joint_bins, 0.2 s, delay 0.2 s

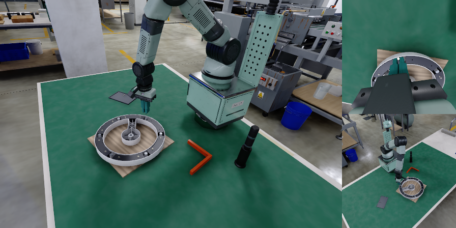R joints -3 46 -22 128 57 17 77, 338 -135 82, -4 -2 -100, -57 82 1, 6. Camera 659 572 616, -45 -68 -58, -85 52 6

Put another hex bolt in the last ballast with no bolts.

88 147 107 113 110 161 172 0
